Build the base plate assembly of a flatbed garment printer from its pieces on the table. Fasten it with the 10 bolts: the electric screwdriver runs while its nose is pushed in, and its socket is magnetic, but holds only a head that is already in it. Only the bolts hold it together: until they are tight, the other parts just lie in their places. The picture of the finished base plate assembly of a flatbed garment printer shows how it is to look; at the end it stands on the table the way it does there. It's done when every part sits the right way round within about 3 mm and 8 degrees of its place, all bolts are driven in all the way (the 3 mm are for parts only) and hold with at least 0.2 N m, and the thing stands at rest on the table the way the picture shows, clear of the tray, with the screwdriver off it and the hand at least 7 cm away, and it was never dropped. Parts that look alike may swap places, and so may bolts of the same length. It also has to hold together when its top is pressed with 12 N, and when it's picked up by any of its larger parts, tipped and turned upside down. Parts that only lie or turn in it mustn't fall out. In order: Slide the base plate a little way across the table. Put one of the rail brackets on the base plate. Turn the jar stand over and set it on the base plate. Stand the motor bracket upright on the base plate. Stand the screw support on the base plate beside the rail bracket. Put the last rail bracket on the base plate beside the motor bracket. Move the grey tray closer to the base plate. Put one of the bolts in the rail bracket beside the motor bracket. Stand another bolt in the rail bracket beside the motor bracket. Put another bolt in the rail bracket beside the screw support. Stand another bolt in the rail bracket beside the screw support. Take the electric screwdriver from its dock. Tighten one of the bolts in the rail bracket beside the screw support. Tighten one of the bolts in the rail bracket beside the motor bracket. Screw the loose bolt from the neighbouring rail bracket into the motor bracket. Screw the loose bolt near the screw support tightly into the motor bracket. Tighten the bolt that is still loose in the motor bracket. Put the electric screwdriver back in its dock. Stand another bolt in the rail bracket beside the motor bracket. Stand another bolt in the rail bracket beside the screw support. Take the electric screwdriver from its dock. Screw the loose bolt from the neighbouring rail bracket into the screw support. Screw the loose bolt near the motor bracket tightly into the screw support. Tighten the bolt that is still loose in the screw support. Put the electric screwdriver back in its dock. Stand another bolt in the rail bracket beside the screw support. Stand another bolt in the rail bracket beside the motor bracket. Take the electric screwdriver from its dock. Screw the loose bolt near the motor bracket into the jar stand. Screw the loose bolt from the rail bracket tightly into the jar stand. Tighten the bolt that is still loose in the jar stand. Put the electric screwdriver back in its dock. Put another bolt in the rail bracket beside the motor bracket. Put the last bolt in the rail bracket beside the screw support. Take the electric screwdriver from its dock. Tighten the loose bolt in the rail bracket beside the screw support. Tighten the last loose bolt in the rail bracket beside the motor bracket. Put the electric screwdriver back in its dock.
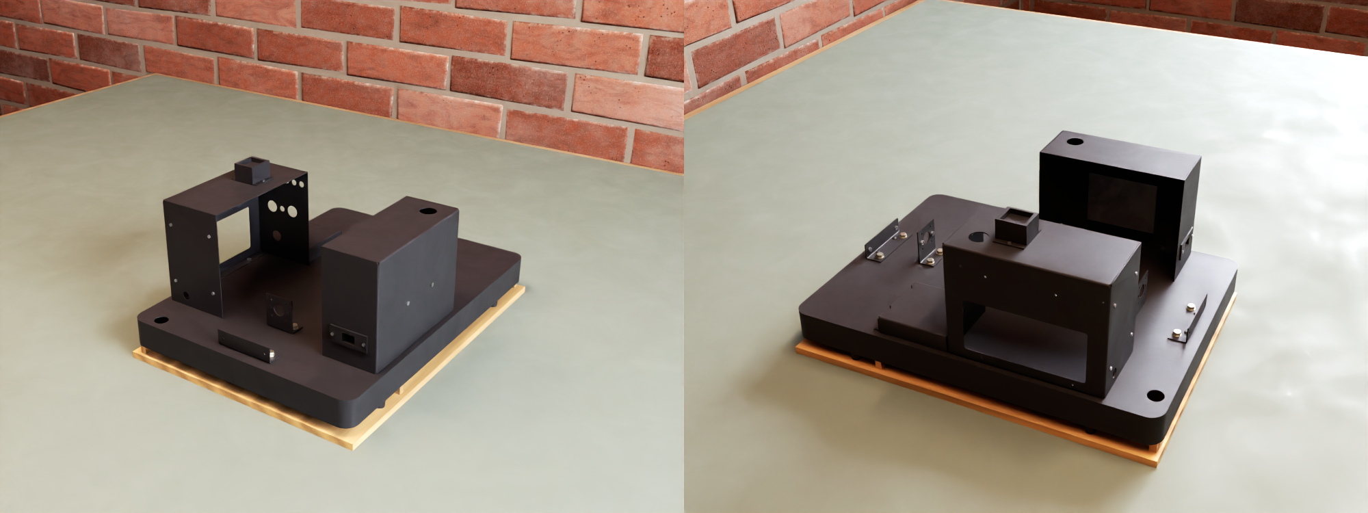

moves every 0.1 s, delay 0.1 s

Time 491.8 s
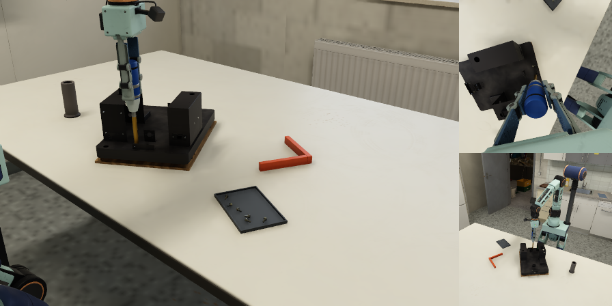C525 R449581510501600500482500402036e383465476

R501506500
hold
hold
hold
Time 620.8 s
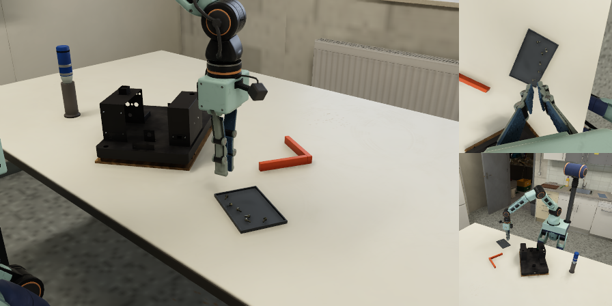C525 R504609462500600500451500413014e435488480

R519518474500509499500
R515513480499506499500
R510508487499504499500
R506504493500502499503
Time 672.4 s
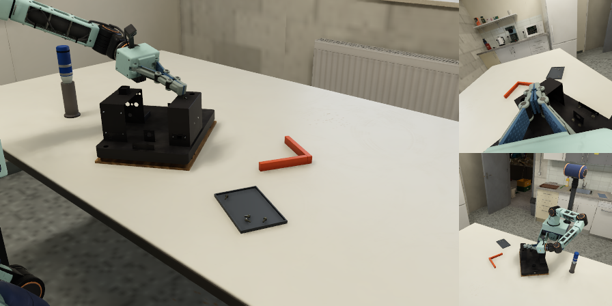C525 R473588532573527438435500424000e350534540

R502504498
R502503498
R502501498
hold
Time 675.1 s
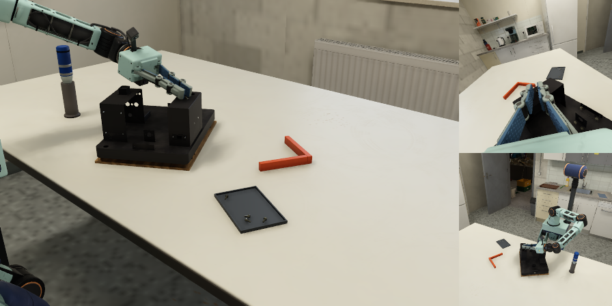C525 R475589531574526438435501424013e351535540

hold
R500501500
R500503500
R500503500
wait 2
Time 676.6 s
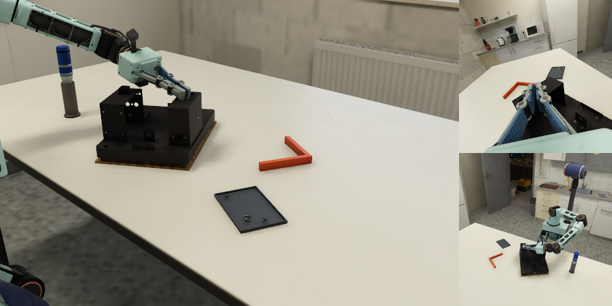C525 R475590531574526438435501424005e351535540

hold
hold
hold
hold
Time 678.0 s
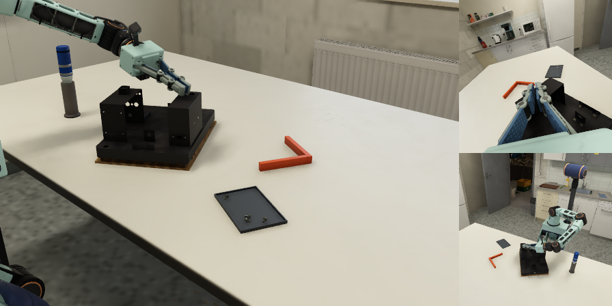C525 R475587533568534435430501428005e356529540

R499493515515515513500
R498495517518518514500
R498497518519518513500
R497498518520518512500
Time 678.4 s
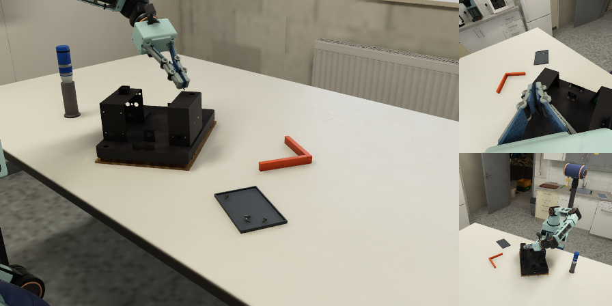C525 R474584541538565434413501451005e376517538

R496498517521519511500
R496499516522518509500
R496500517523519508500
R495501516523519506500
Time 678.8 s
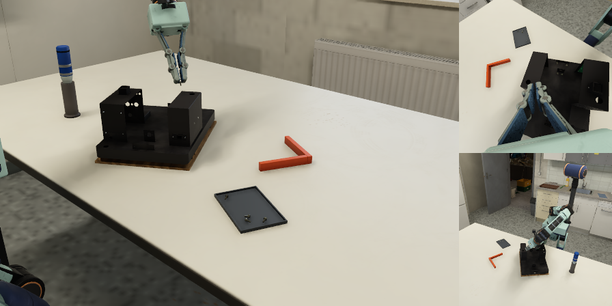C525 R472583547514585450403501474005e391509532

R495503516523518504500
R494505516523518503500
R495510516522517501500
R495520513520515499500
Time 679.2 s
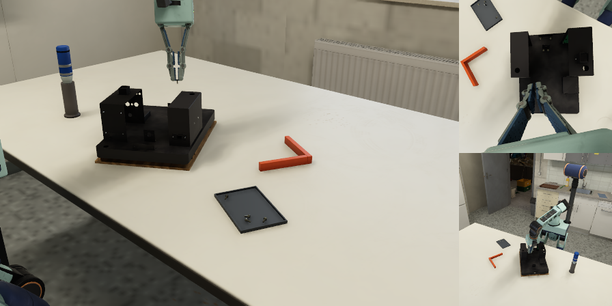C525 R470586554500598479400501501005e395500526

R495527511516513499500
R496529509512510499500
R498526506508506499500
R498519503504503499500
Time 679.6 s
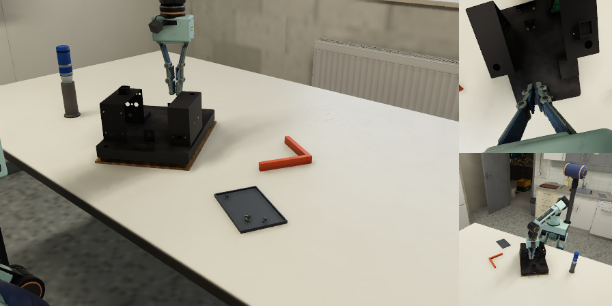C525 R468598558500600498401500517005e394497525

R499512501502502499500
R499506500
hold
hold
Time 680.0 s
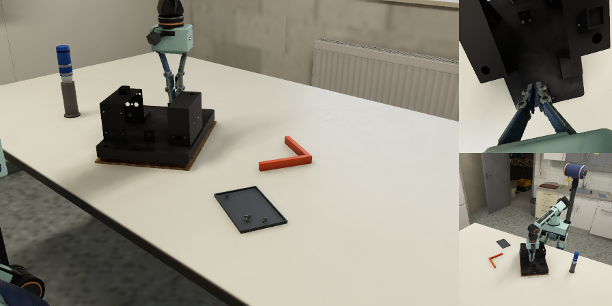C525 R468601558501600500402501518005e393498525

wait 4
R500500501
R501500505
R503501511
R505503519
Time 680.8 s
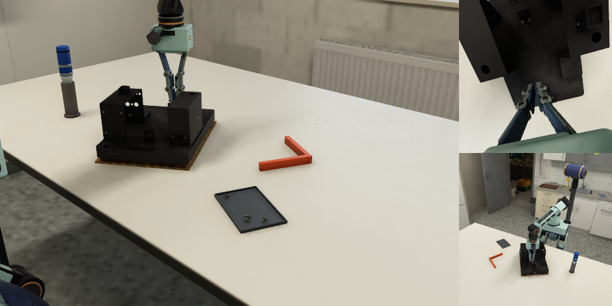C525 R468601560501600500402501518005e394499526

R505504526
R504508526
R503513522
R503516514e504517507
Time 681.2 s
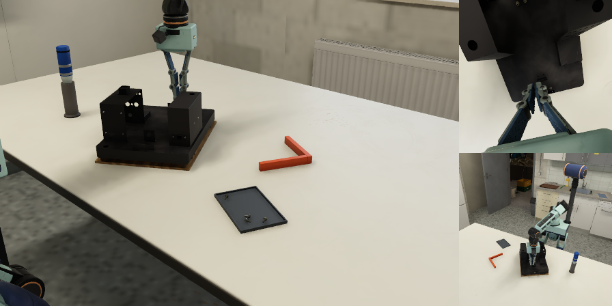C525 R470605571500600499402500518005e398507530

R502516507
R501511503
R500506501
hold
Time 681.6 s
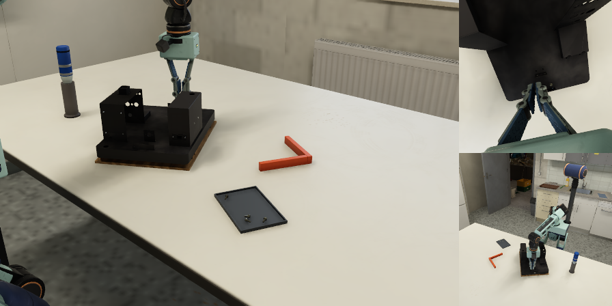C525 R471610573501600500402500518005e399511531

hold
R500500500500499500500
hold
hold
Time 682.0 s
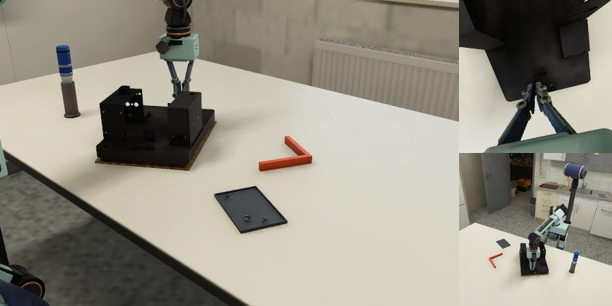C525 R471610573501600500402501518005e399511531

hold
R500500499
R500500499501500499500
hold
hold
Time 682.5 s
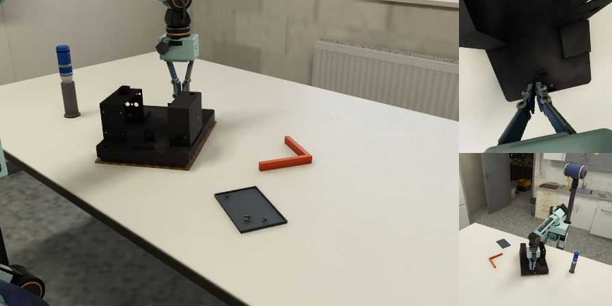C525 R471610573501600501402501518005e398510531

hold
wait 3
R499500500
R499500500499500500500
R499500500
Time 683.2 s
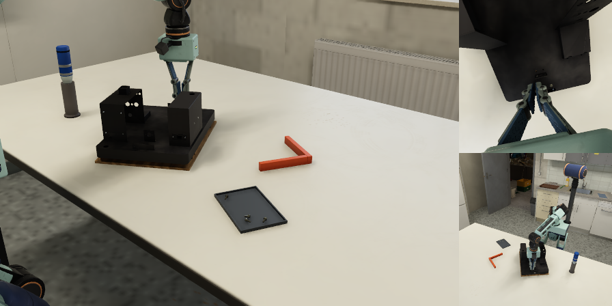C525 R470610573502600500402501518005e398511531

R499500500
hold
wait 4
R501500500501500500500
hold
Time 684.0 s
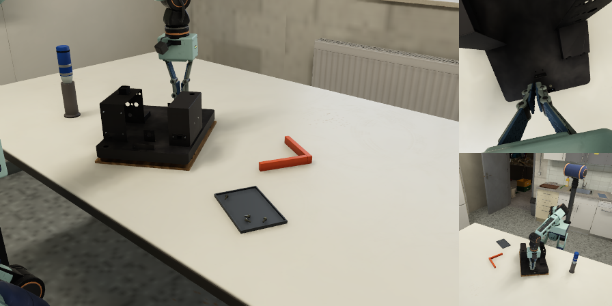C525 R470610573501600501402501517005e398510531

hold
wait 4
R500501500
R500503500
R500504500
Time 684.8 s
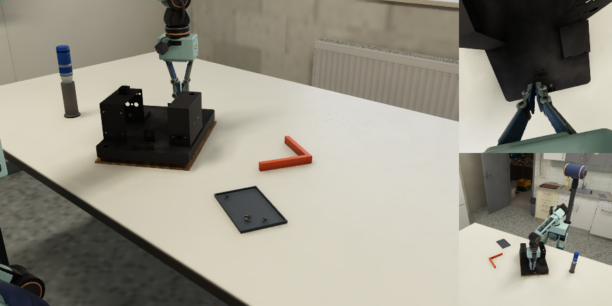C525 R470611573501600501402501518005e398511531

hold
hold
hold
hold
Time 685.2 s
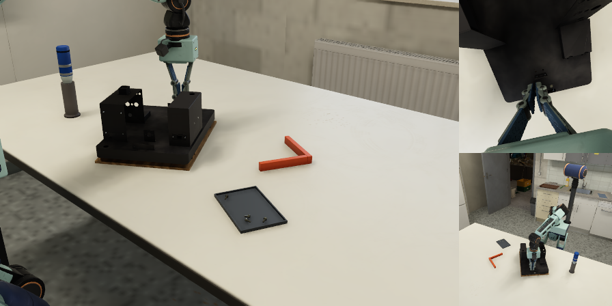C525 R470611573501600501402501518005e398511531

hold
hold
R500501500
R500503500e499506500
R500503500
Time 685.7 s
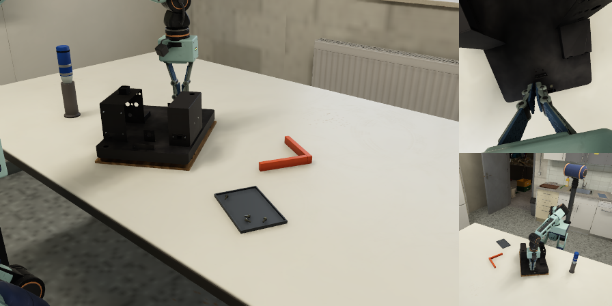C525 R470611573501600501402501518005e398512531

hold
hold
hold
hold
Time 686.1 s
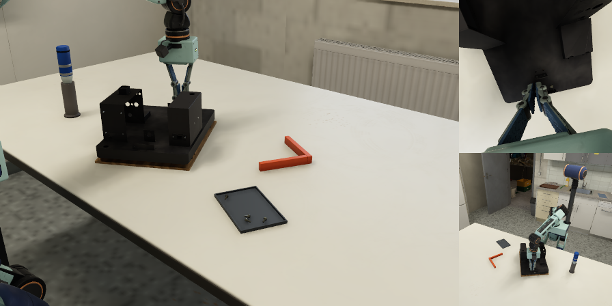C525 R470612573501600501402501518005e398512531

hold
hold
R500501500
R500502500
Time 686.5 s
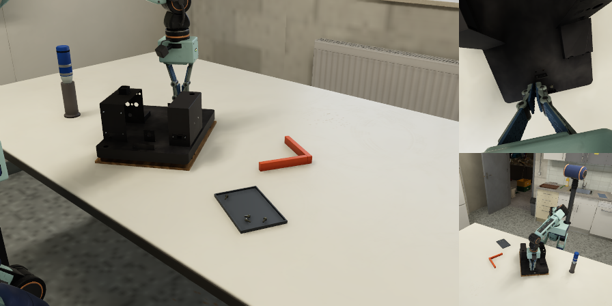C525 R470612573502600501402501518005e398512531

hold
hold
hold
hold
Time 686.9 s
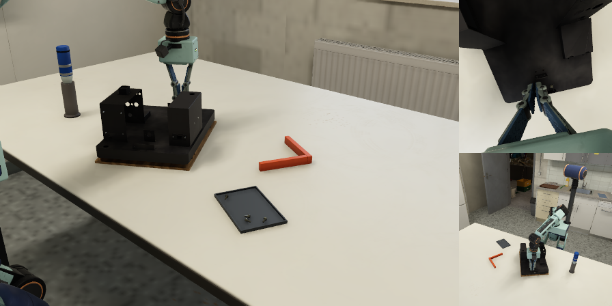C525 R470612573502600501402501518005e398512531

hold
hold
R500502500500500500507
hold
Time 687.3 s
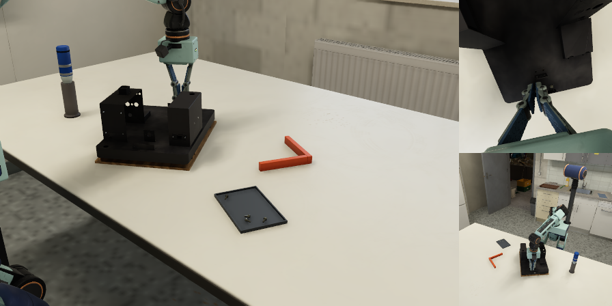C525 R470612573502600501402501518006e398512531

hold
hold
R500502500500500500509
hold
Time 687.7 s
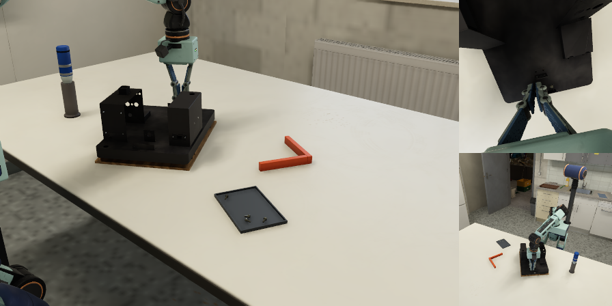C525 R470612573502600501402501518006e398512531

hold
hold
R500502500499500500515
hold
R500501500500500500493
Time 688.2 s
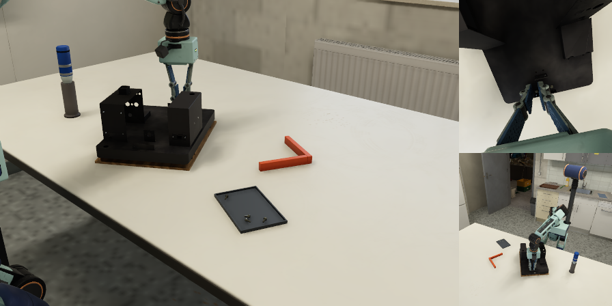C525 R470612573502600501402502518021e398513531

R500501500
R500501500500500500488
hold
hold
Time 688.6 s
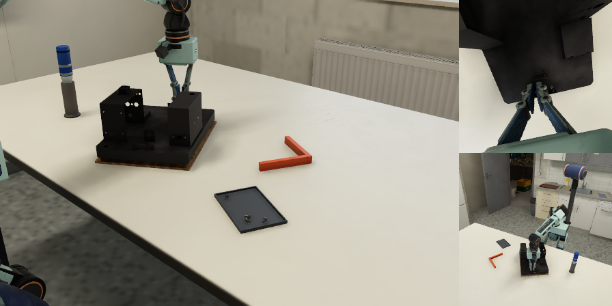C525 R470612573502600501402501518008e398513531

hold
hold
hold
hold
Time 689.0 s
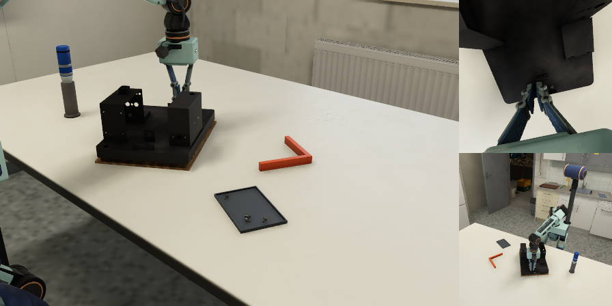C525 R470612573502600501402501518008e398513531

hold
hold
hold
hold
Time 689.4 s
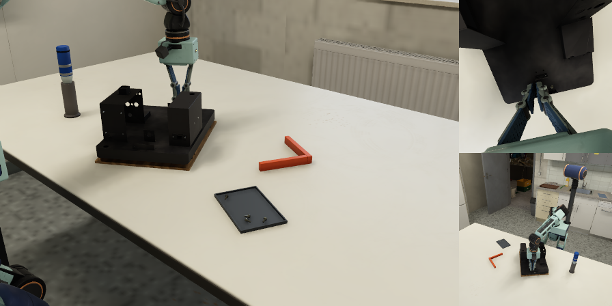C525 R470612573502600501402502518008e398513531

hold
R500497500
R500493500
R500492500e500493500
hold
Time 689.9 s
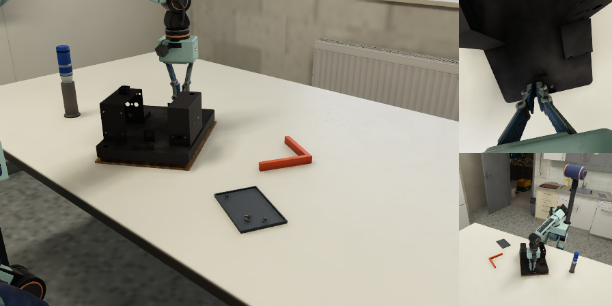C525 R470611573502600501402502518008e398511531

hold
R500501500
hold
hold
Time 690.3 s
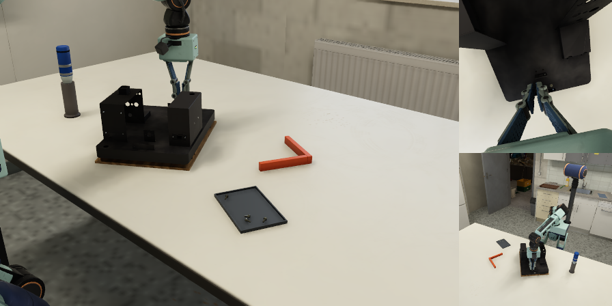C525 R470610573502600501402501518008e398510531

hold
hold
hold
hold
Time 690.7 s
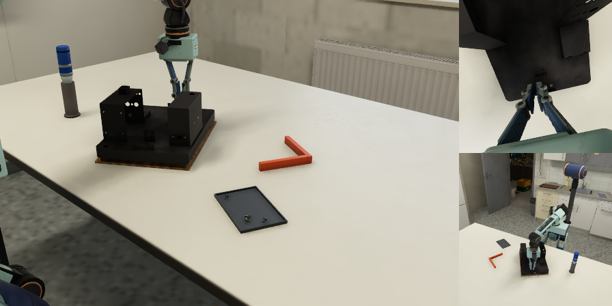C525 R470610573502600501402502518008e398510531

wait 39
R500497500
R500493500500500501503
R498487500500498501500
R494481500500494501506
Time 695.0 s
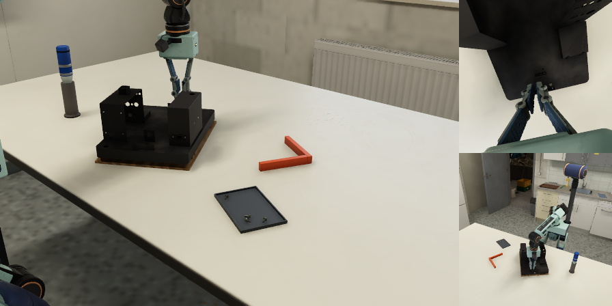C525 R470607573501600501401501516011e398509530

R487475503500488500500
R480474505500481500505
R473474506500473500500
R468477505499467500504
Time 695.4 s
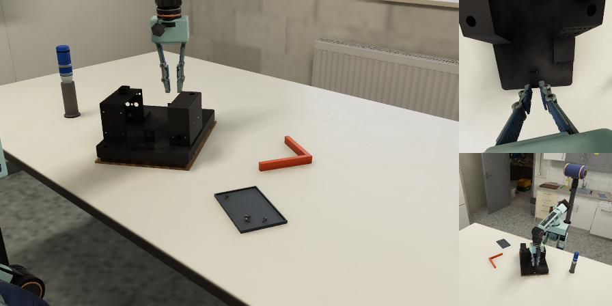C525 R462596575501600502401501489020e392500527

R464478507499463500500
R464479509499463500504
R464478510500463501500
R463478510500463501505
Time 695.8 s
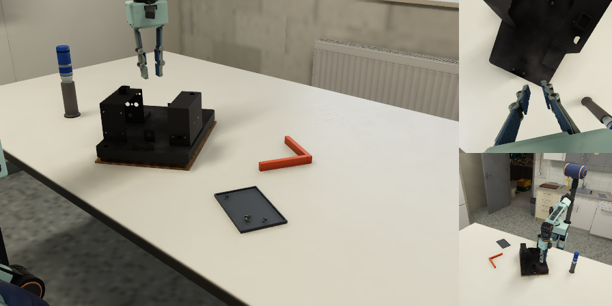C525 R446586578500600501423501436029e384490521

R462479509499464500500e483484489
R461478510499463500504
R461479509499463501500
R462480508500464501504
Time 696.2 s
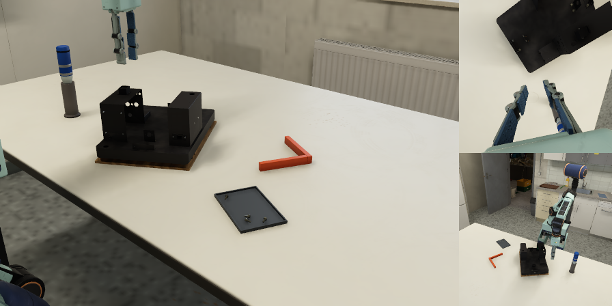C525 R429577582500600500469500405040e377483516

R461480508500463500500
R461480509500463500505
R461481509500464500500
R459483509499464500504e489494493
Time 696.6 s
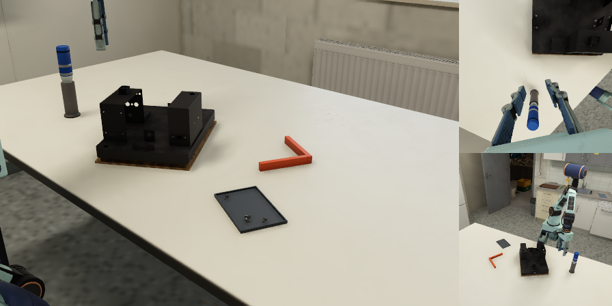C525 R410567586501600501531500405054e372477510

R459485509499464501500
R458488509500463501500
R462490508500466500503
R467492508500471500504
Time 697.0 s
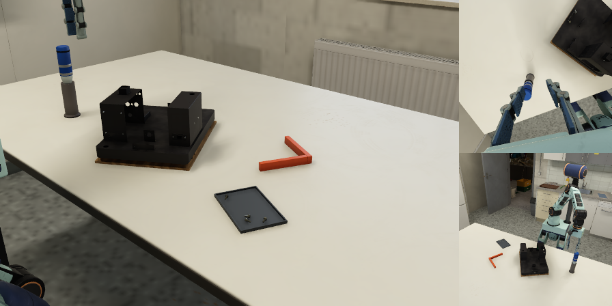C525 R394562590501600500572500430059e368475507

R476495506500479501500
R484496504500486501500
R492497502500493500500
R496500501
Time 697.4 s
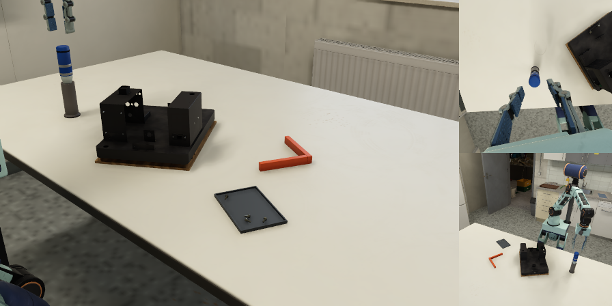C525 R386560592501600500586500449060e367475507

R499501500
hold
hold
hold
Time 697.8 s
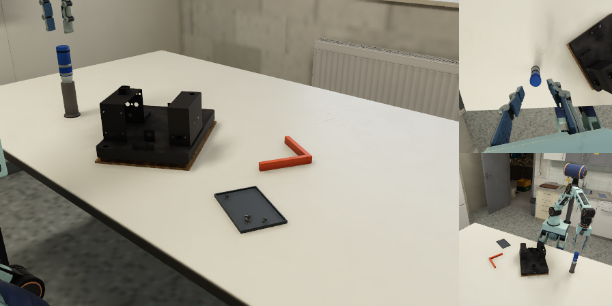C525 R386560592500600500586500449060e367475507

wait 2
R500500500500499500500
hold
R500500500500500500500
R500503500
R500507500
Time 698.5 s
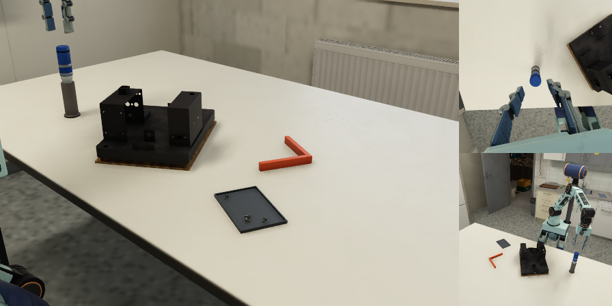C525 R386560592500600500586500449060e367475507

R500513500
R500518500
R501523500
R501526500
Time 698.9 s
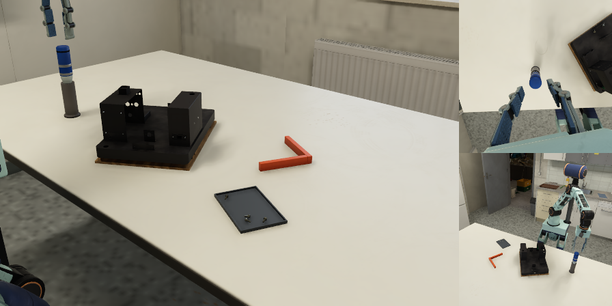C525 R386569592500600500586500449060e367476509

R500528500e496506507
R500530499
R499530500
R500529500
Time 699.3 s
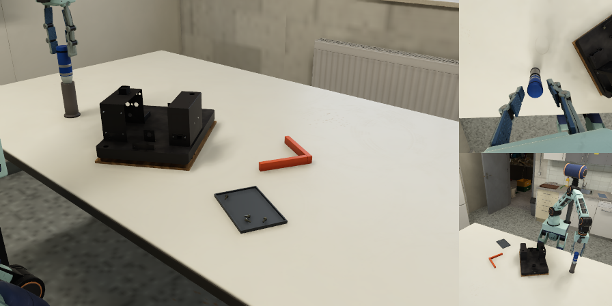C525 R386580592500600500586500449060e366479512

R500526500
R501520500
R501513500
R500507500
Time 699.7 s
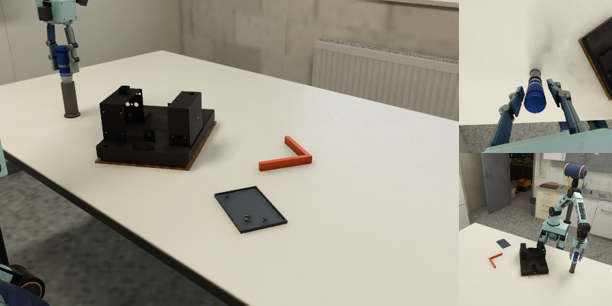C525 R386590592500600500586500449060e366482515

hold
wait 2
R500500500
hold
R500500500500500500460
